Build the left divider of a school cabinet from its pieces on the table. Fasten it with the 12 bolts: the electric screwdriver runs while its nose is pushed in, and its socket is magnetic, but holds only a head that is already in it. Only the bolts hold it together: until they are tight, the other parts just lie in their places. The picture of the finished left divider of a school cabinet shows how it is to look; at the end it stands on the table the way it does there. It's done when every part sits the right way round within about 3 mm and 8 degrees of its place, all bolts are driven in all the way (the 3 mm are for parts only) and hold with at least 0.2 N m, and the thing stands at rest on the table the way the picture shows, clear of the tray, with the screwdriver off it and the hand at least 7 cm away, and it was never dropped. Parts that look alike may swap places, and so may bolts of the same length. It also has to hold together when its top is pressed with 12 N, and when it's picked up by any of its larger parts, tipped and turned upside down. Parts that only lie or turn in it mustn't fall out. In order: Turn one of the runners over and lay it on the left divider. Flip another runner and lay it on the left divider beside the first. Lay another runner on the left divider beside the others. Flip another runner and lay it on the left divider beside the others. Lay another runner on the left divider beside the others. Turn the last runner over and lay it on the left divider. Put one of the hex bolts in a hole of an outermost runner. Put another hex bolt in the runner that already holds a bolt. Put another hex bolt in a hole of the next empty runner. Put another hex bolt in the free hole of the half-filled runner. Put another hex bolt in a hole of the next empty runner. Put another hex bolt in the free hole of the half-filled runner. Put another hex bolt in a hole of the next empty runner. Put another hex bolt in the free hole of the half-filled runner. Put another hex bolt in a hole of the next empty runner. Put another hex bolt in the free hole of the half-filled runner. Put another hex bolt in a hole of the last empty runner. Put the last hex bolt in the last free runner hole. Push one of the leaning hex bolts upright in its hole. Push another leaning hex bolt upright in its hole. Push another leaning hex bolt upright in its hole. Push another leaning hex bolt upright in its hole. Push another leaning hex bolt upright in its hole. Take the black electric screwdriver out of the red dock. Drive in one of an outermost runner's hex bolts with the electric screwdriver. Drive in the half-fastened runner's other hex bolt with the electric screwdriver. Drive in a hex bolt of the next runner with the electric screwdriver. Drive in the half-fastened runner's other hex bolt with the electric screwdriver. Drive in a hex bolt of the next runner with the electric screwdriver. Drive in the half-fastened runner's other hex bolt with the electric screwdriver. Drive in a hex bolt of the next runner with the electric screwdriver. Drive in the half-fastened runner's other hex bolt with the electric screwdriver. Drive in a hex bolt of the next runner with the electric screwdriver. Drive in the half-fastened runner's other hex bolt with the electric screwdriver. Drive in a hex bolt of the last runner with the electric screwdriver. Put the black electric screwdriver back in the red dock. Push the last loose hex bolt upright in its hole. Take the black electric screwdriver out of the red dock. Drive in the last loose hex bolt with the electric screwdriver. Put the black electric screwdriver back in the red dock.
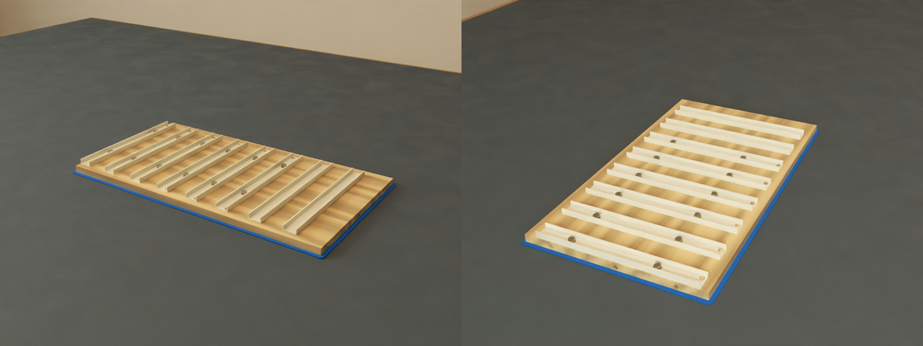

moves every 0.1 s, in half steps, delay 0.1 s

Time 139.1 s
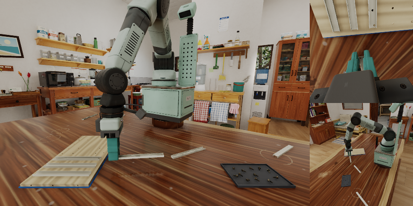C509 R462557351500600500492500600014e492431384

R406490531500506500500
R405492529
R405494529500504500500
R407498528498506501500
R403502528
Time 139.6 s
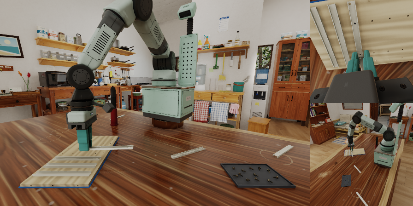C509 R436555359500600500496500600014e475433389

R409508527500504500500
R424514525500504500500
R442520521
R464524514501502502500
R481520507
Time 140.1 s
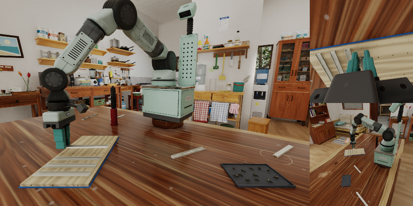C509 R416559366500600500499500600014e463440392

R494514501
R500508500
hold
hold
hold
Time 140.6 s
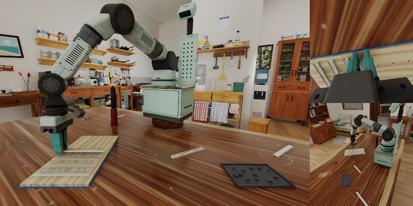C509 R415562366499600500500500600014e463442392

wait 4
R500502500
R501506497499500498500
R501508497
hold
R499504498
hold
